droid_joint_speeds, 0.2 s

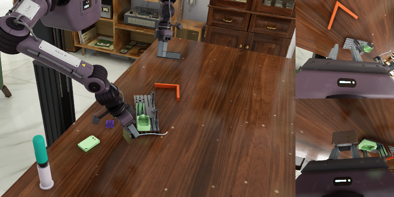R joints 63 76 -95 99 -34 0 58, 486 -329 113, 36 31 -88, -75 66 -7, 35. L joints 79 64 -91 117 -65 0 0, 422 178 212, 6 -34 -94, 63 -71 30, 41. Torso joints 809. Base. Camera 844 -1202 873, -28 79 -54, 93 36 4

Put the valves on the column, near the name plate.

[-0.30, 0.17, 0.01, 0.54, 0.96, -0.06, -0.53, 1.00, -0.20, 0.07, 0.27, -0.03, 0.39, 0.30, 1.14, 0.63, 0.000, 0.000, 0.000, 0.00]
